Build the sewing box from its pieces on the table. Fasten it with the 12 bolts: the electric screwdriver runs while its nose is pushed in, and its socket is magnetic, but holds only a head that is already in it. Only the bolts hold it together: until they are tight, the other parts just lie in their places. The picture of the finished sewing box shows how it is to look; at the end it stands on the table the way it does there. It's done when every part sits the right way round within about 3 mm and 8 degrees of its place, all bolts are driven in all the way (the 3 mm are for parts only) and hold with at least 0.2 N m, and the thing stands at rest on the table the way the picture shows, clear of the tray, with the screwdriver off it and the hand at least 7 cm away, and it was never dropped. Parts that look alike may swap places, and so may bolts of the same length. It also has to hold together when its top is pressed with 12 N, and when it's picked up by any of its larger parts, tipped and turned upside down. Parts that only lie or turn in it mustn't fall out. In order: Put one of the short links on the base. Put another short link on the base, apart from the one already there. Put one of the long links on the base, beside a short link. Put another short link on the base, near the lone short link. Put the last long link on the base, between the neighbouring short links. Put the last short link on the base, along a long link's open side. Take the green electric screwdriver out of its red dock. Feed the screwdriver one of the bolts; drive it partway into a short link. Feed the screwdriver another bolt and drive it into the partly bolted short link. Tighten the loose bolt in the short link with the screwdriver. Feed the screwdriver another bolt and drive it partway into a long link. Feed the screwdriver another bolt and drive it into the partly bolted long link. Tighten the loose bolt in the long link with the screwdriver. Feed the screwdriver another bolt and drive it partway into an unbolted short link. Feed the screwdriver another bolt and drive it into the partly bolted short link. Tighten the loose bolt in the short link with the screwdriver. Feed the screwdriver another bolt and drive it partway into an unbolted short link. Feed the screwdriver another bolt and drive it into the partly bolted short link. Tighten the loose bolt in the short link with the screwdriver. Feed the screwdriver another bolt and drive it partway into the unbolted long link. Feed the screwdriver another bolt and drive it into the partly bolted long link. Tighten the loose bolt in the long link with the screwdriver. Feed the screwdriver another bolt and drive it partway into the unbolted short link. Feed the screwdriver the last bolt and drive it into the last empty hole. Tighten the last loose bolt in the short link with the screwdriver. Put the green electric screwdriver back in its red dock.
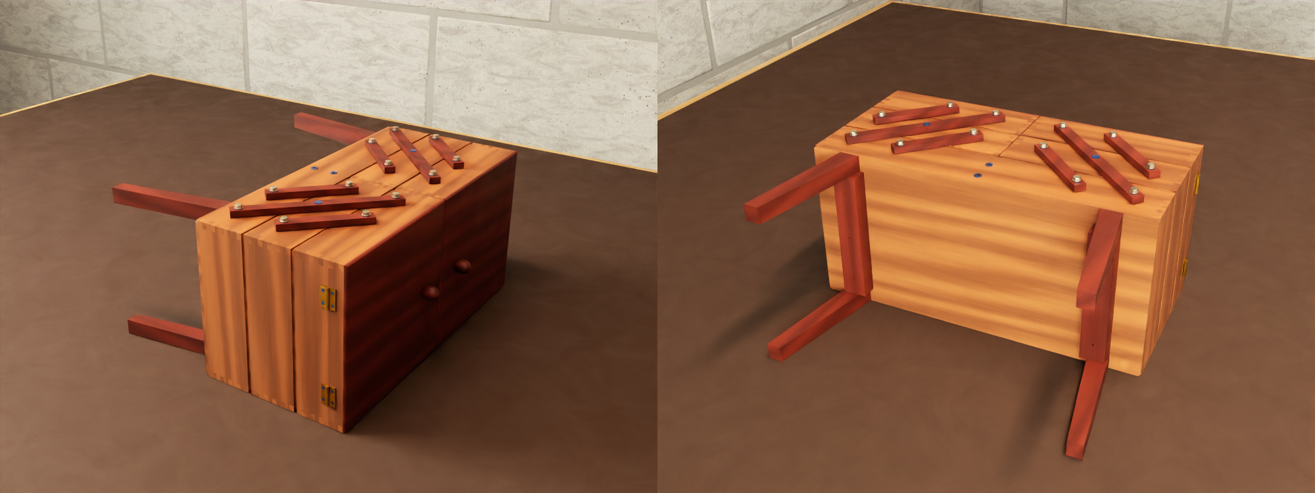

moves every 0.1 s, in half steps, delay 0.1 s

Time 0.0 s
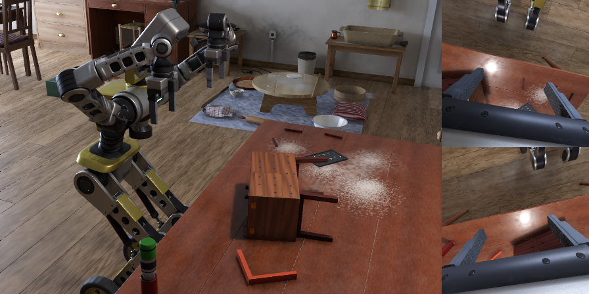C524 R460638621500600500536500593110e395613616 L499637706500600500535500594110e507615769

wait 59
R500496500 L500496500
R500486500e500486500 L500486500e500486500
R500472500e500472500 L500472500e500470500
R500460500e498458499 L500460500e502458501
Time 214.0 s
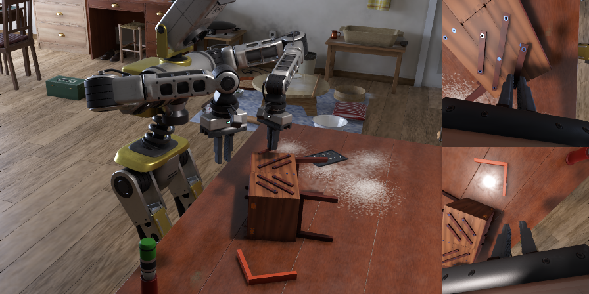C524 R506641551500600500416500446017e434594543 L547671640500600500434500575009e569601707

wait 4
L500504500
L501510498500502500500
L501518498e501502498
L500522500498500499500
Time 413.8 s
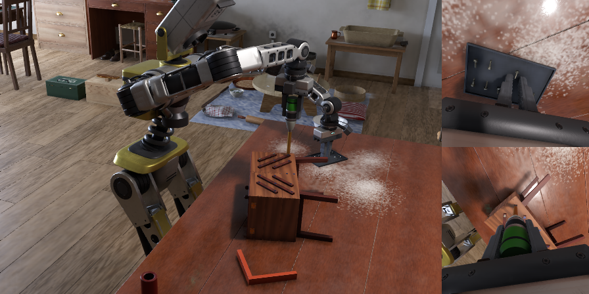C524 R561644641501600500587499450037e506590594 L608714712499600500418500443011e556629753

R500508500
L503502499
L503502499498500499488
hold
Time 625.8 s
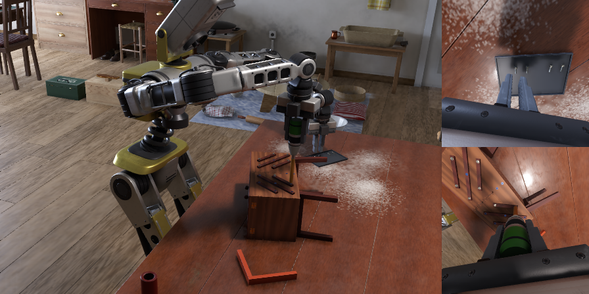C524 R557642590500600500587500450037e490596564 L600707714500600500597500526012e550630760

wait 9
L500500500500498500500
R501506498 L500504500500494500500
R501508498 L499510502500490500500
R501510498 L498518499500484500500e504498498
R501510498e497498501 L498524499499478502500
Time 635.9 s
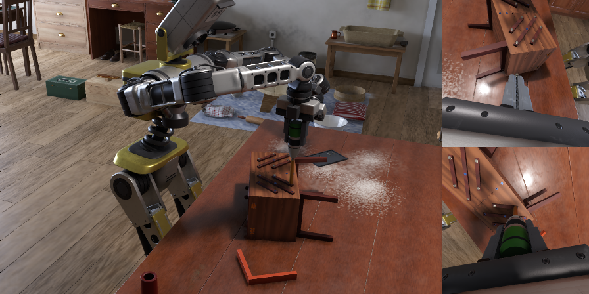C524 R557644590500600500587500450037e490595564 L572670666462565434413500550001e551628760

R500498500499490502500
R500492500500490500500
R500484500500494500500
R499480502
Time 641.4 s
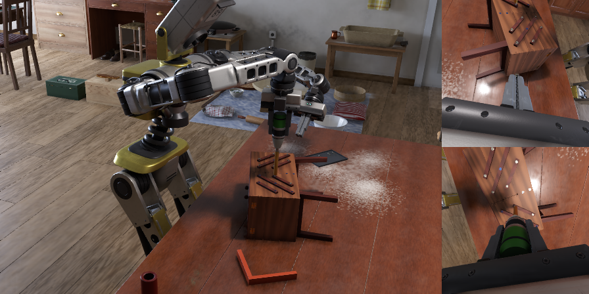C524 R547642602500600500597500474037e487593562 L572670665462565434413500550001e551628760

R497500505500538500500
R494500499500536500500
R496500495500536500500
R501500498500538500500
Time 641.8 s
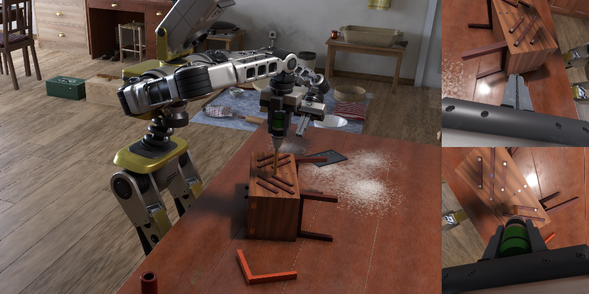C524 R546643603500600500586500448037e486592562 L572670666462565434413500550001e551628760

R502502501499538502500
R502504501499536502500
R502504501500536500500e499490506
R503502499500536500500
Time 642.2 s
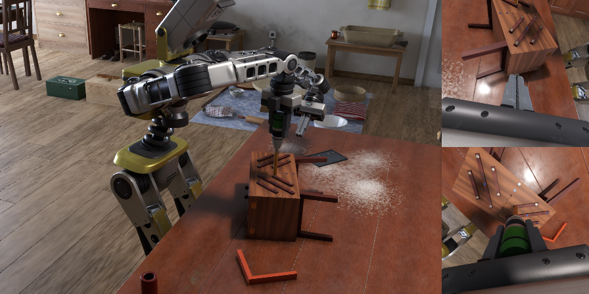C524 R547643603500600500568500427037e487590563 L572670665462565434413500550001e551628760

R501502498500526500500
R501500498
R500500500500502500500
R500500500
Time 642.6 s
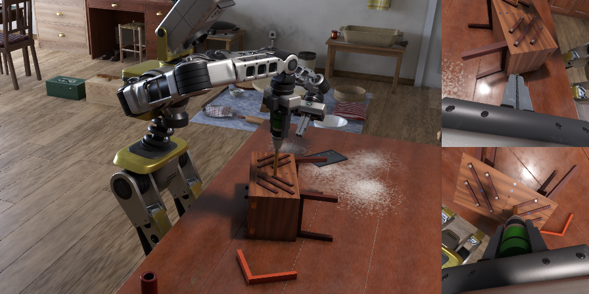C524 R547643602499600500559501419037e486590563 L572670666462565434413500550001e551628760

hold
hold
hold
hold
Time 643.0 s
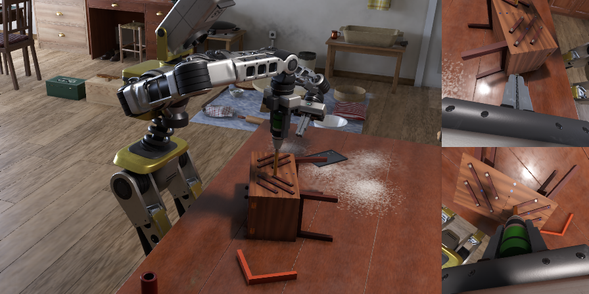C524 R547643602500600500559500419037e486590563 L572670666462565434413500550001e551628760

hold
R500504500
R501508498
R501512498
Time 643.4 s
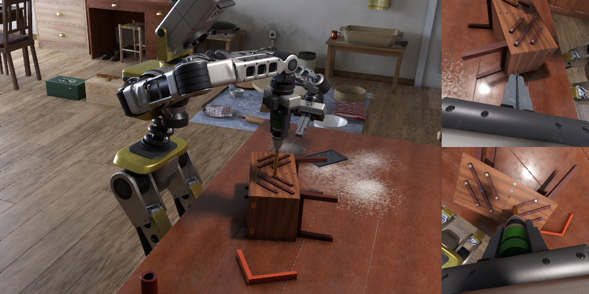C524 R547643602500600500559500419037e486590563 L572670666462565434413500549001e551628760

R500512500
hold
R498508499
hold
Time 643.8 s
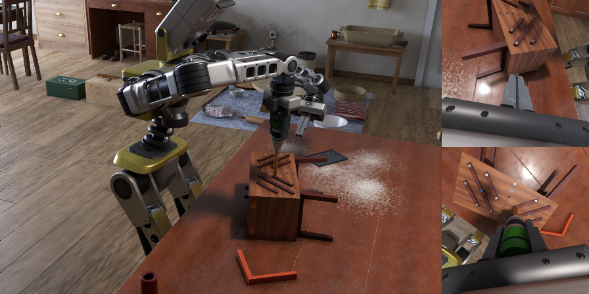C524 R547644603500600500559500419037e486590563 L572670666462565434413500549001e551628760

hold
hold
R501510498
hold
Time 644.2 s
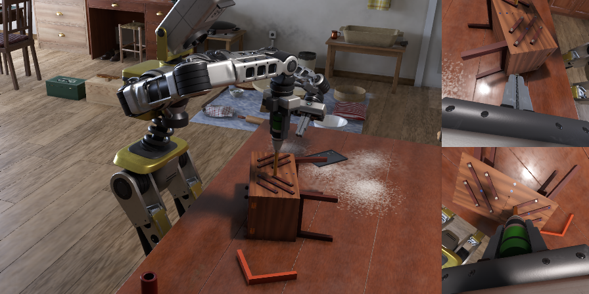C524 R547644602500600500559500419037e486590563 L572670666462565434413500550001e551628760

R501510498
hold
hold
hold
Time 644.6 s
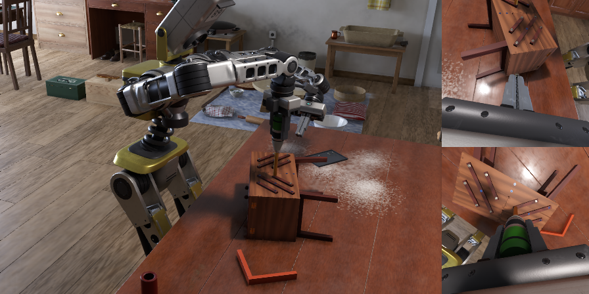C524 R547644602500600500559500419037e486590563 L572670666462565434413500550001e551628760

R500508500
hold
hold
R500510500
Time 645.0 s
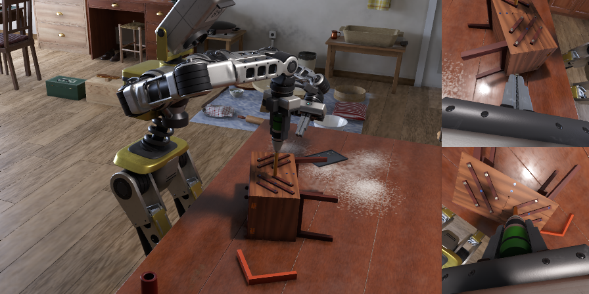C524 R547644602500600500559500419037e486590563 L572670666462565434413500550001e551628760

hold
hold
R500508500
hold
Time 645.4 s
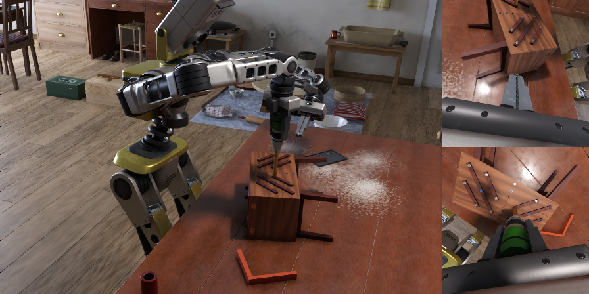C524 R547645603500600500559500420037e487590563 L572670666462565434413500550001e551628760

hold
hold
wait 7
R500504500
R500498500
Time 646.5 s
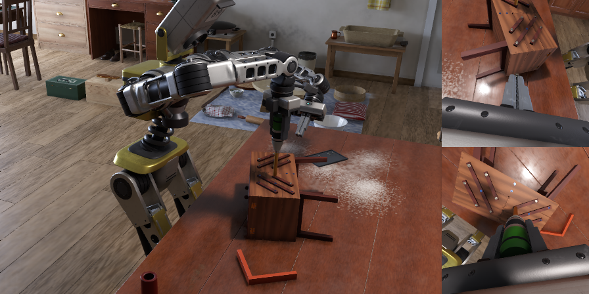C524 R547645603500600500559500419037e486590563 L572670666462565434413500550001e551628760

R500496500500498500500
R502500501500490500500
R502496501500488500500
R502486501
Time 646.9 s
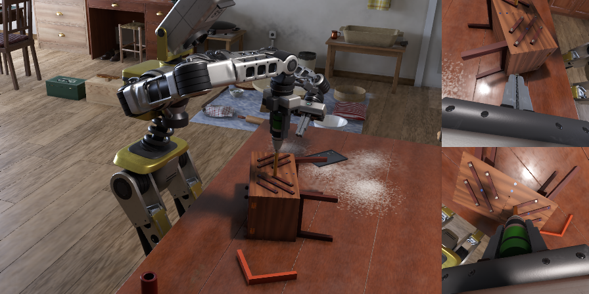C524 R547644603500600500562500422037e487590563 L572670666462565434413500550001e551628760

R499480502500498500500
hold
L500500500
hold
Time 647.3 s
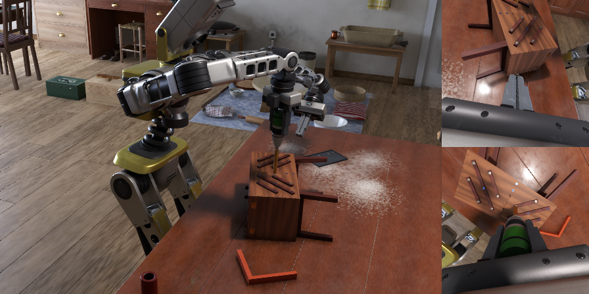C524 R547641603499600500564500423037e486589564 L572670666462565434413500549001e551628760

hold
R500498500
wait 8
R500494500
R500486500
R502478508504498498500
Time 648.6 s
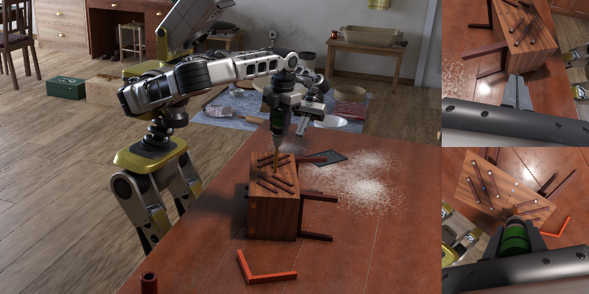C524 R547641603499600500564500423037e486589564 L572670665462565434413500550001e551628760

R505472519506496494500
R509472536511492490500
R515476553515488486500
R516484563519486483500
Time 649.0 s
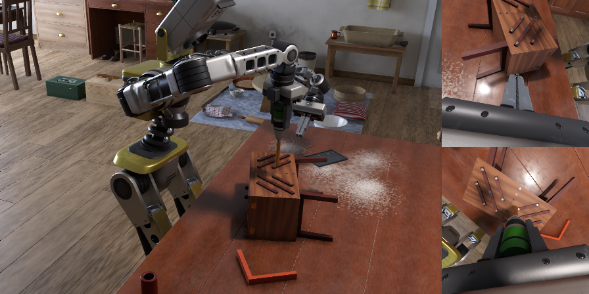C524 R548636608505600506567501426037e487588564 L572670665462565434413500550001e551628760

R516488563522486483500
R515492560522486483500
R515492560520486482500e505510499
R518492560520486482500
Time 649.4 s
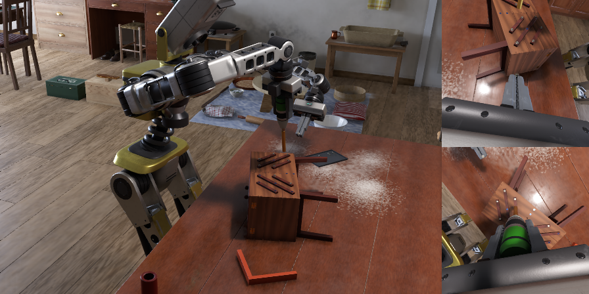C524 R552634622516596522575503434037e488591564 L572670665462565434413500550001e551628760

R522494560520486482500
R525498559519486483500
R523500563521484484500
R522500557519486483500
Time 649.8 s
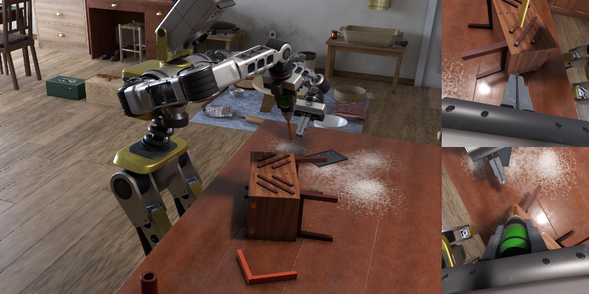C524 R557633635524589538582502443037e492596565 L572670665462565434413500550001e551628760

R521504550516488484500
R516510540513492489500
R511514528508496495500
R506514517504498498500
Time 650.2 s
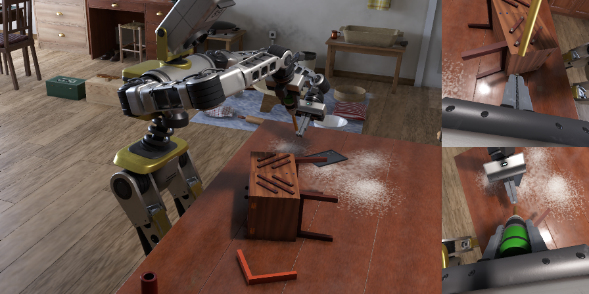C524 R561635645529582550586501449037e495600567 L572670665462565434413500550001e551628760

R502512508
R502506501e499496502
hold
R500498500
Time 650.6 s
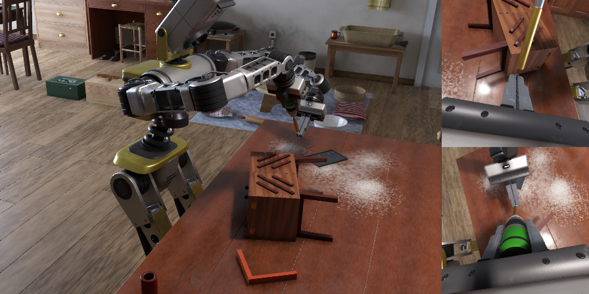C524 R561637647529581551587500450037e496600567 L572670665462565434413500550001e551628760

hold
hold
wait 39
R501502503
R504506505
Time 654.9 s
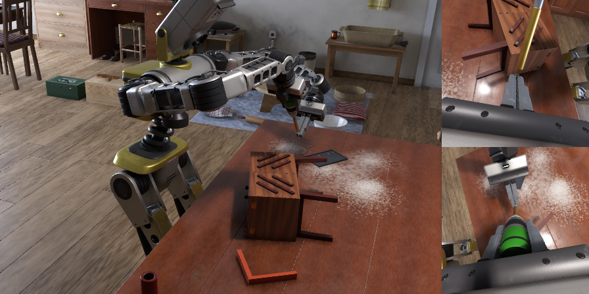C524 R561637647529581551587500450037e496601567 L572670665462565434413500550001e551628760

R506508506 L500498500
R505508508
R505508508
R503510507
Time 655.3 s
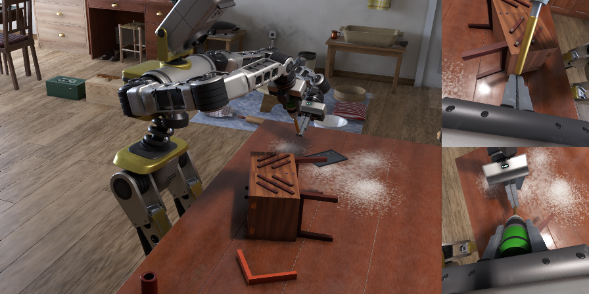C524 R563639648529581551587501450037e497601569 L572670666462565434413500549001e551628760

R503512507
R503512507
R503512507
R501512505 L498494496
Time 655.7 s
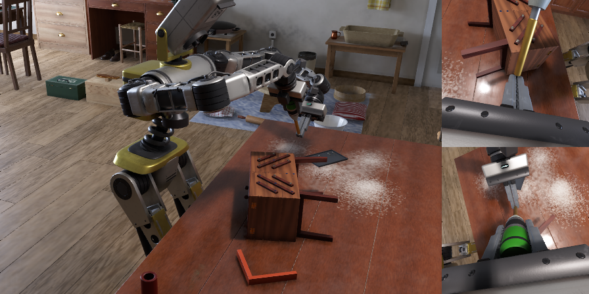C524 R563641649529581550587500450037e498602569 L573671666463566435413499549001e551628760

hold
R501504503 L496492495497502501500
R499500502
R498496499
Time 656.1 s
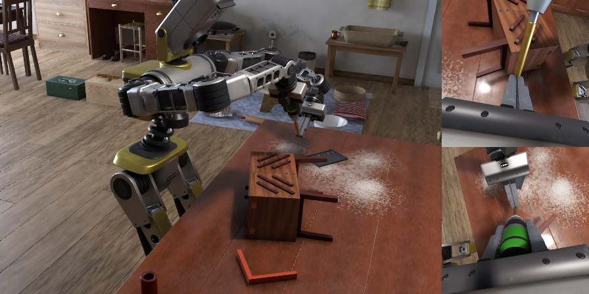C524 R563641649528582551587501450037e498602569 L573671666462566435413499550001e551628760

R497494498
R498494499
R498496499
L499498497
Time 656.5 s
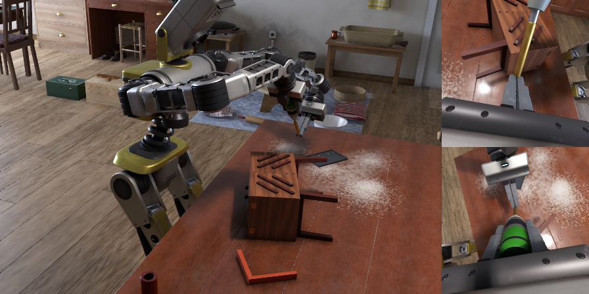C524 R563640649529582550587500450037e497602569 L572670666462566435413500550001e551628760

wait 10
L500500500500500500514
L500500500500500500510
hold
hold
hold
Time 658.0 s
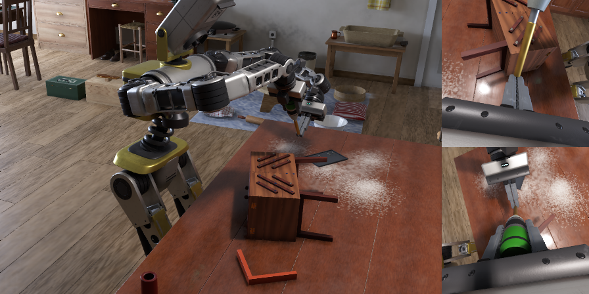C524 R563640649529581550587500450037e497602569 L572670666462566435414500550003e551628760

hold
L498500499
R501496498
R499494497 L500498500
R497488493 L501492505
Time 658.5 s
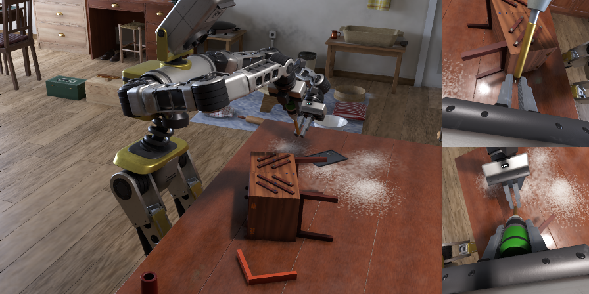C524 R563640648529581551587501450037e497602568 L572670665462566435413500550011e551628760

R492482486497500501500 L506488513501498498500
R483480474493500503500 L513490522507494497500
R476482462490500506500 L519496527516490493500
R468486453486500508500 L524510530529482487500
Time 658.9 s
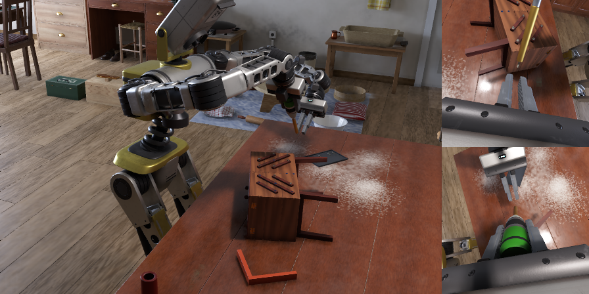C524 R559637643527584547587500450037e494599566 L575668670466570437411499546011e549627761

R462488447482500510500 L525524531538474483500
R459488443482500510500 L525532536544470482500
R457488444481500512500 L524534538548470482500
R458488445481500512500 L524534542552468487500
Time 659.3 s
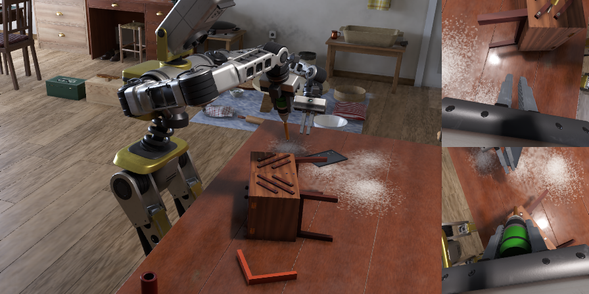C524 R551634631520592535586500450037e488595562 L580675677487590458404499527011e549625762

R459488448478500513500 L523532544553466490500
R459490448478500513500 L521530543549466492500
R460492446479500511500e475476492 L520526540543464495500
R460494446481500512500 L519522535532454498500
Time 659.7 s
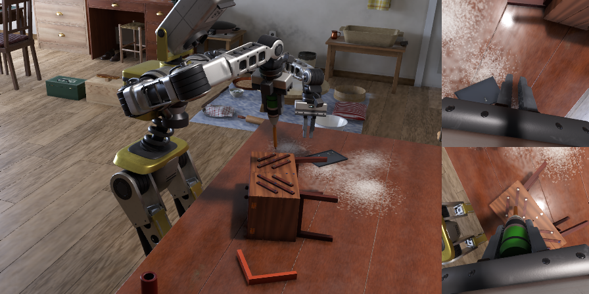C524 R542632620512597520586500450037e483590560 L585681686499600491400499501011e554626756

R462494447481500512500 L516518528521446501500
R463498448481498512500 L511514521509442501500
R466498447481500512500 L510510518502440501500
R474502454483500509500 L513510517500440500500
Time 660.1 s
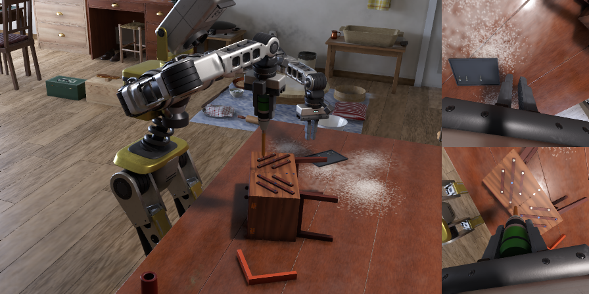C524 R534632608503600506587501450037e478588558 L588684691500600500408500460011e555626755

R485506466487500506500 L513512517500438500500
R500512477492500505500 L512516519500436500500e493496508
R508512486 L511516521500436500500
R509508493 L510514518498438499500
